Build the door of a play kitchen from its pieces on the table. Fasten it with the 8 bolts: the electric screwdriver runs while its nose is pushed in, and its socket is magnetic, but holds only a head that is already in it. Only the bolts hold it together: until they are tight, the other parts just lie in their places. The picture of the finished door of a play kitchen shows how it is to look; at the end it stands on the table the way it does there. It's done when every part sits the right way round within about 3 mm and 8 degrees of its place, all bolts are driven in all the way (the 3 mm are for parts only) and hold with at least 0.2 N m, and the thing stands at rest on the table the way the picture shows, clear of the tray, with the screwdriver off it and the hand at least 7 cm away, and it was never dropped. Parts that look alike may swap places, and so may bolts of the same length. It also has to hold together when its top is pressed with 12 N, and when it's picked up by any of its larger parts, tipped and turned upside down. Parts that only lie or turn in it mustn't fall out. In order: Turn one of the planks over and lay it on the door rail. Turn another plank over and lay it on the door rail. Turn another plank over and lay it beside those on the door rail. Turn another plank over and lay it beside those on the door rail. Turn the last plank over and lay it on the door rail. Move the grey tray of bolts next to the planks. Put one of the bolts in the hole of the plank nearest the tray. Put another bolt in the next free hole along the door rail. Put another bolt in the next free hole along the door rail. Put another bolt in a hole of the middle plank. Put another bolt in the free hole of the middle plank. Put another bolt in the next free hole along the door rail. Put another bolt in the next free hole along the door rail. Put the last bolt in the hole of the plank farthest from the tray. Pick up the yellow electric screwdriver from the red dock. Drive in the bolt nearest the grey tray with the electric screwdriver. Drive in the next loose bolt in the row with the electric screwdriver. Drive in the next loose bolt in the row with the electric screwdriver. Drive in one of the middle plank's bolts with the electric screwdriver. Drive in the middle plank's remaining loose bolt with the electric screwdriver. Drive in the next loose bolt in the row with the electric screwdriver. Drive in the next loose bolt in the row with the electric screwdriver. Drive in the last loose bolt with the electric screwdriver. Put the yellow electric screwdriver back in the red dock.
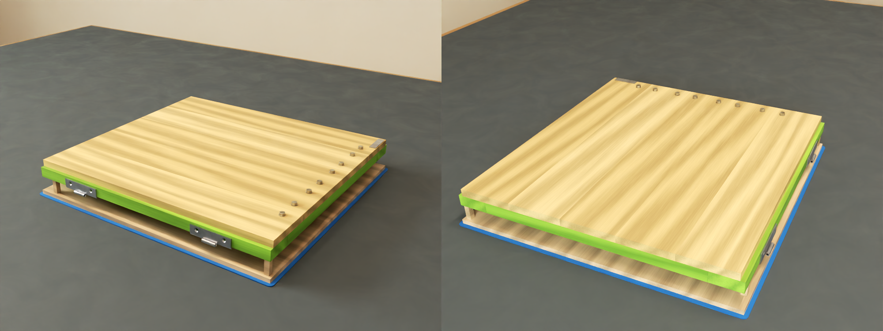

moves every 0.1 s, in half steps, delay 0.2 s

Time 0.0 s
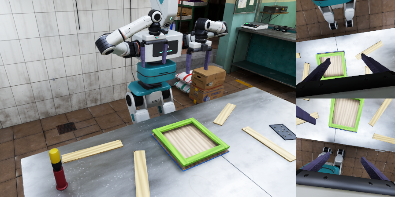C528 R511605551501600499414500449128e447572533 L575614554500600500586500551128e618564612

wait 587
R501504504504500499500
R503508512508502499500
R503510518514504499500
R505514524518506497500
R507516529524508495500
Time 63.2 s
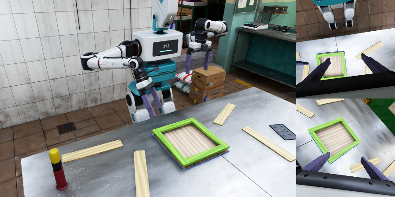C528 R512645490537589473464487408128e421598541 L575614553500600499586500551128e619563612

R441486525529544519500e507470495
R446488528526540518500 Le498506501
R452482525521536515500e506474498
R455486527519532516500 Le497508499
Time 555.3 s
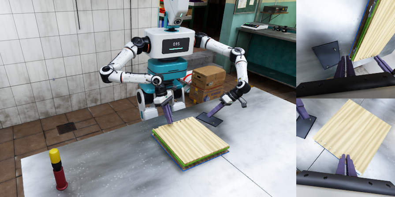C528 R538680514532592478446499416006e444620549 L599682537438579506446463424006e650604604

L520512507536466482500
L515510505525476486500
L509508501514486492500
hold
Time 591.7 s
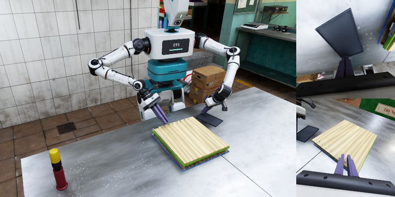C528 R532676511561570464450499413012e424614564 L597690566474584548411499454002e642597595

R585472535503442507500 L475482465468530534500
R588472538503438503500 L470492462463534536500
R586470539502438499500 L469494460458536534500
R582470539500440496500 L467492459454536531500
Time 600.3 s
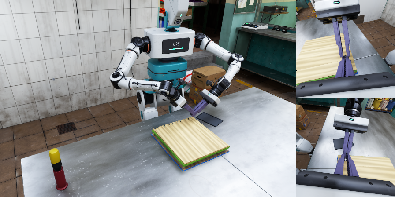C528 R570669528566570528540499408012e460627544 L569675528431566470461500592002e653616612

hold
R500500500500500500497
hold
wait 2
R500500500500500500497
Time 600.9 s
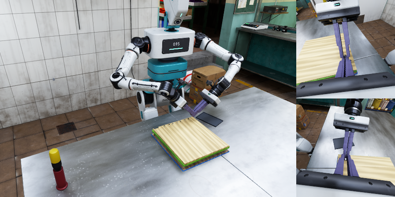C528 R570670528566570528540499408009e460627544 L569675528431566470461500592002e653616612

hold
hold
R500500500
hold
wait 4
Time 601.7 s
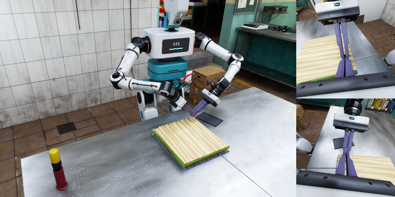C528 R570670528566570528540499408006e460627544 L569675528431566470461500592002e653616612

hold
L500500500500500500514
L500500500500500500507
hold
hold
L500500500500500500496
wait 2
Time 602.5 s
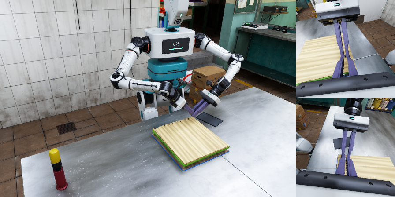C528 R570670528566570528540499408006e460627544 L569675528431566470461500592008e653616612

hold
R500490500 L505496502
R500474500 L513486506500500500497
R494470496500504500500 L520478507
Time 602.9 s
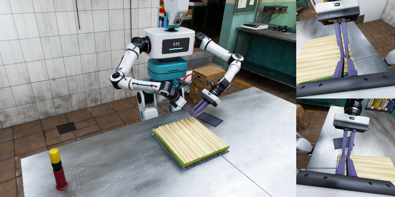C528 R570669528566570528540499408006e460627544 L570675528431566470461500592012e653616612

R484488491501510502500 L525476509
R466504484500522504500 L524480512
R440516472500536506500 L521490515501502497500
R421520462500548506500e411474537 L526498528502502495500
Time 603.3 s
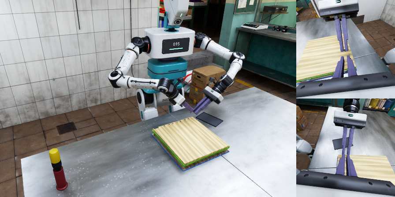C528 R566666526567571522532500405006e455624545 L575670530431566470460500592008e657614615

R413522459500554504500 L540500547503500492500
R411522460499558503500 L556500560505498490500
R408522459497558499500 L562498566506500487500
R407522459499556496500 L564498569507502486503
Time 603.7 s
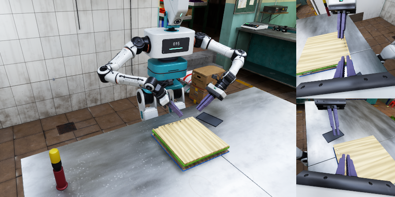C528 R548671517567574494492500400006e436618554 L584670540435570471460501592008e663610624

R409522461498554494500 L565500573507502486503
R425520467498548494500 L565498573506500487503
R447520476500534494500 L565498571506500487503e522470567
R468518485500520496500e486492514 L563496568507502486503
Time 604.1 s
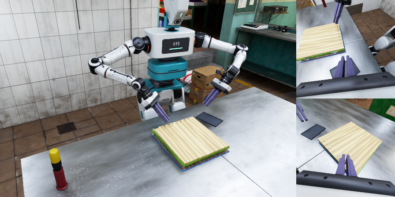C528 R529675509562571466453499412006e422611566 L598669555443578474460501592008e669605639

R486516493499508498500 L563496568508502488497
R497510497 L565496567507500486500
L568498568507500486500
L567496566506500487506
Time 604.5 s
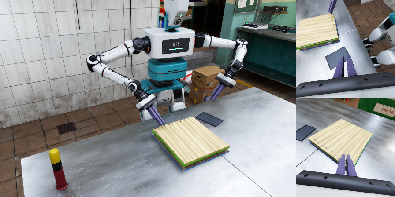C528 R524678507561569461446500416006e421610567 L612668570451584478460501592011e672599654

L566496569506500487500
L567498570507502486500
R500500500500502500500 L568498570507502486500
L565498567507500486500
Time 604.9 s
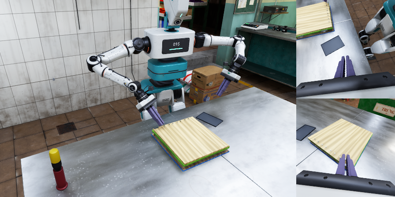C528 R524679507561569461446500416006e421610567 L625668584458589481460501592005e672596666

L560498560506500489500
L551498549505500491500
L535498535504500494500
L517500521502500495500
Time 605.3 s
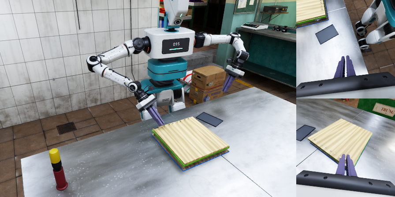C528 R524679507560569460445500416006e421610567 L640667598467593485461501592007e668593682

L506500509503500497504
L501500502502500499504
L499500498500500500504
L500500500500500500504
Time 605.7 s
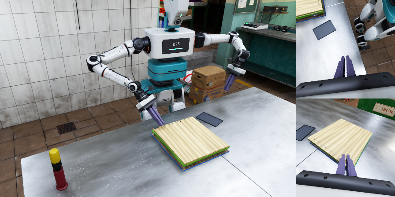C528 R524679507560569460445500416006e421610567 L642667601469594487460500592007e667593684

L500500500500500500497
hold
hold
hold
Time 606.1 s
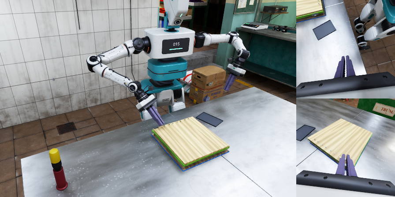C528 R524679507560569460445500416006e421610567 L642667601469594487460500592006e667593684

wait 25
R500502500
R500504500
R501506502
R501506502
R500506500
R500506500
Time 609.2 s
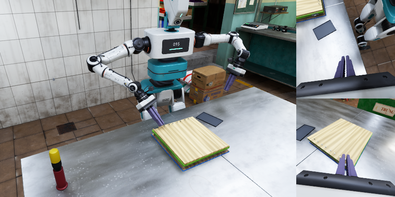C528 R524679507560569460445500416006e421611567 L642667601469594487460500592006e667593684

R501506502
hold
R500504500
R500504500
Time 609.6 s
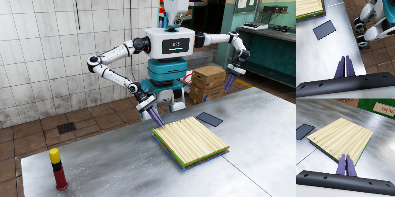C528 R524681507560569460445500416006e421611567 L642667601469594487460500592006e667593684

hold
hold
hold
hold
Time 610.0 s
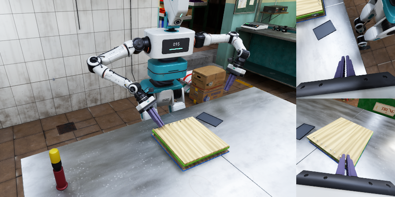C528 R524681507560569460445500416006e421611567 L642667601469594487460500592006e667593684

hold
hold
hold
hold
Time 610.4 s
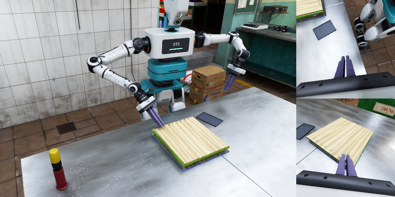C528 R524681507560569460445500416006e421611567 L642667601469594487460500592006e667593684

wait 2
R498504501
R498510501500500500506
R498510501
hold
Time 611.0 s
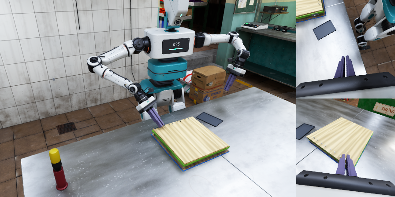C528 R524682507561569460445500416006e421612567 L642667601469594487460500592006e667593684

hold
hold
hold
hold
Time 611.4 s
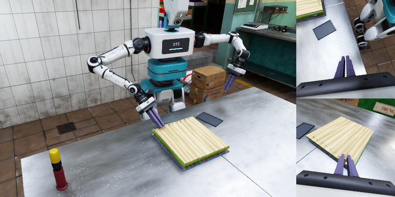C528 R524683507560569460445500416012e421612567 L642667601469594487460500592006e667593684

hold
hold
R500494500
R502486499
